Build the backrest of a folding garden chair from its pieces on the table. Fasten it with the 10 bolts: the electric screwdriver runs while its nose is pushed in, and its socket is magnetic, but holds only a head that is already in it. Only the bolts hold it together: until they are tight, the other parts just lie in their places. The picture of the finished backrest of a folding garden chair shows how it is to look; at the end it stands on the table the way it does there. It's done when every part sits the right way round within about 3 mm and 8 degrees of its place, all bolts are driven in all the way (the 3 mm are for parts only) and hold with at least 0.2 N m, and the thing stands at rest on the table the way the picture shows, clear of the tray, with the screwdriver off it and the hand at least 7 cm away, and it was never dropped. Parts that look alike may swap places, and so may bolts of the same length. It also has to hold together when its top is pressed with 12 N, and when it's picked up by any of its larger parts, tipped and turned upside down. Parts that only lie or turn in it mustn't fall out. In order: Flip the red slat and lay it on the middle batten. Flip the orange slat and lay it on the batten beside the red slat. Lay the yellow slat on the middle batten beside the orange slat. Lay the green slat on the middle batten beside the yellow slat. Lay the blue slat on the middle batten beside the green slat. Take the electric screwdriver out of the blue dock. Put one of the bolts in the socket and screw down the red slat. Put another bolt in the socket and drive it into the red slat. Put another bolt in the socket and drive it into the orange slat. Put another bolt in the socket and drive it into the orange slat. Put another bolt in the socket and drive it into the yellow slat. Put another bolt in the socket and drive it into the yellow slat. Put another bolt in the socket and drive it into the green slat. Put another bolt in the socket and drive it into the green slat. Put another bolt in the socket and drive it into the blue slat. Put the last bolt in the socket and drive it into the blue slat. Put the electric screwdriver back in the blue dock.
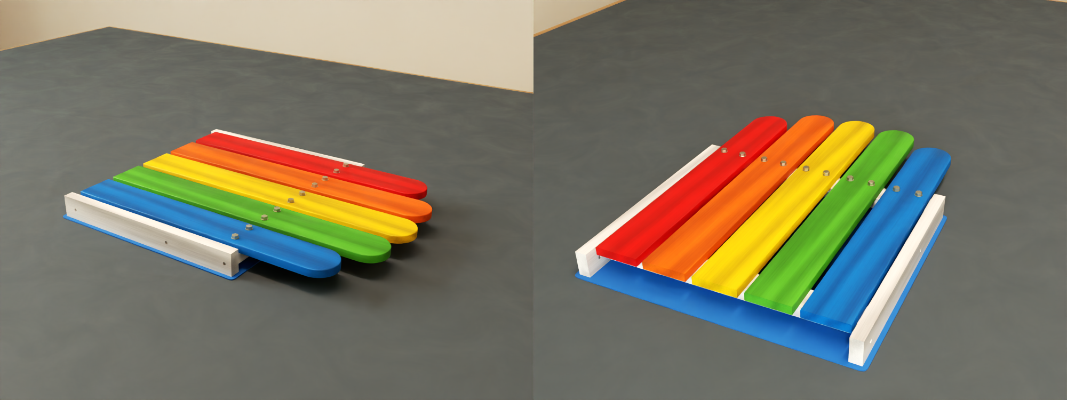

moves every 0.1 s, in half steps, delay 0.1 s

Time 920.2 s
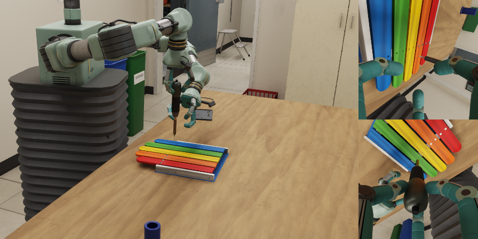C520 R500600602498599513400498501028t500475644i518510643m482510643e457549538 L507637623467558426552446434049t500533634i528484633m472484634e502579726

R481536472498482499500t499515493 L475516443512492521500
R488526489t499516493 L479512458507496510500
R494516498t499516493 L485506472
R496508502t499516493 L489502485
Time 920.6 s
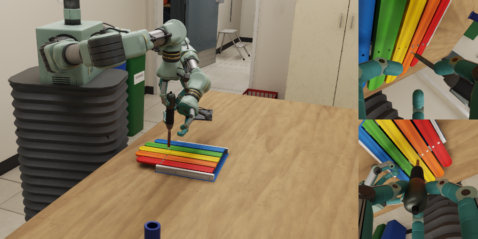C520 R497607597498599512400499491028t500475644i518510643m482510643e454552535 L503641612462559429562460433049t500533634i528484633m472484634e503580716

Rt499515493
Rt499515493 L496498499498500499500
Rt499515493
Rt499516493
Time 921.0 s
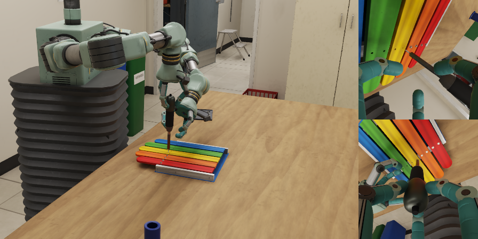C520 R497609597498599512400499491028t500475644i518510643m482510643e454553535 L502641611462559429562460433049t500533634i528484633m472484634e503580715

Rt499516493
Rt499515493
Rt499515493
Rt499515493
Rt499515493
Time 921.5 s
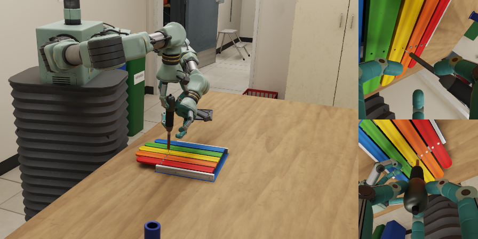C520 R497608597498599512400499491028t500475644i518510643m482510643e454553535 L502641611462559429562459433049t500533634i528484633m472484634e503581715

Rt499515493
Rt499515493
Rt499515493
Rt499515494
Rt499515494
Rt499515494
Rt499516493
Rt499516493
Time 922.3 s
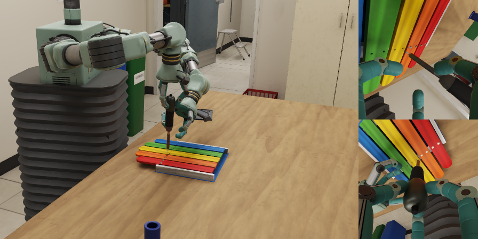C520 R497608597498599512400499491028t500475644i518509643m482510643e454553535 L502641611462559429562459433049t500533634i528484633m472484634e503581715

Rt499516493
Rt499516493
Rt499516493
Rt499516493
Rt499516493m515487490
Rt499516493
Rt499516493
